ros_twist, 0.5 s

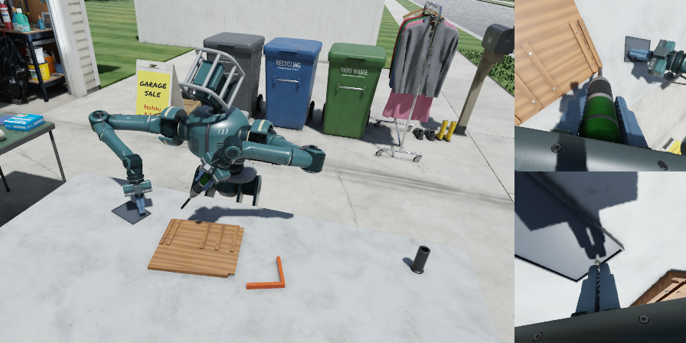R 368 -216 34, 31 27 -91, -63 77 2, 2. L 387 78 243, 0 -57 -82, -47 -73 50, 35. Base. Camera 1360 533 930, -83 -21 -51, -27 96 4

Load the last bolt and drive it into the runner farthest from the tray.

right_twist: {linear: {x: 0.007, y: 0.070, z: 0.049}, angular: {x: 0.31, y: 0.43, z: -0.90}}
right_gripper: {position: 0.000}
left_twist: {linear: {x: 0.000, y: 0.000, z: -0.001}, angular: {x: 0.00, y: 0.00, z: 0.00}}
left_gripper: {position: 0.000}
cmd_vel: {linear: {x: 0.000, y: 0.000}, angular: {z: 0.000}}
